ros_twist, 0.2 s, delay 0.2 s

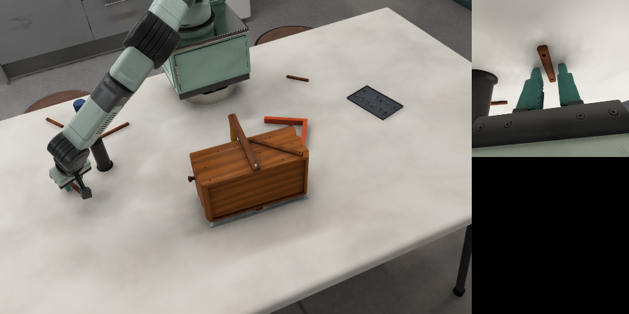R 256 -502 18, -46 -20 -87, 40 -92 0, 25. Camera 1239 -337 920, -67 22 -70, 39 92 -8

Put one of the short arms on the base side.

twist: {linear: {x: 0.000, y: 0.000, z: 0.000}, angular: {x: 0.00, y: 0.00, z: 0.00}}
gripper: {position: 0.019}
